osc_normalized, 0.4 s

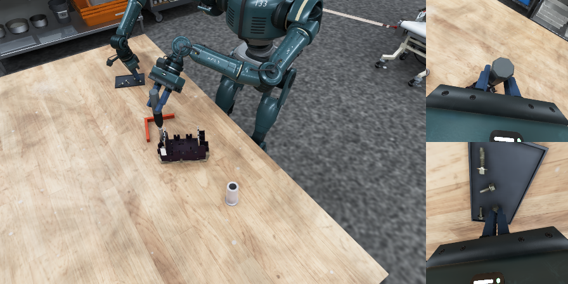R 362 -472 778, -20 7 -98, -31 -95 0, 5. L 649 -11 1023, 72 -1 -69, -1 -100 1, 29. Base. Camera 1113 580 1654, -53 -40 -75, -60 80 0

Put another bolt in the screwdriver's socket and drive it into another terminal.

[0.000, 0.000, 0.000, 0.000, 0.000, 0.000, 1.00, -0.003, 0.004, -0.002, 0.000, 0.000, 0.000, 1.00, 0.000, 0.000, 0.000]
